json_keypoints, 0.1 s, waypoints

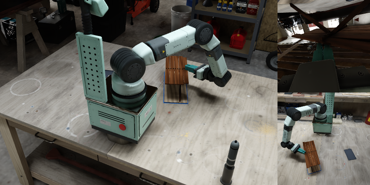R 489 -147 139, 33 94 -13, -94 33 2, 6. Camera -927 -554 1003, 72 37 -58, 45 -89 -1
{"arm": {"points": [449.3, -259.3, 155.1, 501.0, -151.4, 139.1, 476.4, -142.7, 139.7]}}

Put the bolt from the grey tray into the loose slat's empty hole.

{"arm": {"points": [450.9, -261.2, 156.9, 497.7, -151.4, 140.5, 478.7, -145.2, 140.4]}}
